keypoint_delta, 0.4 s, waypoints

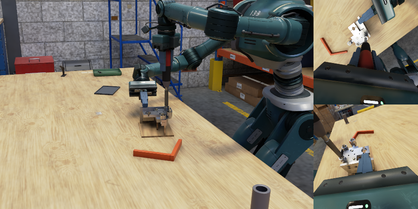R -40 422 1308, 13 37 -92, -99 0 -13, 0. L 39 273 1290, 2 100 1, 62 -2 78, 31. Base. Camera 1267, 0 31 95, 100 -1 0

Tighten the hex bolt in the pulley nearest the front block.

R500504500500502502500502502 L467503488509495485548499534
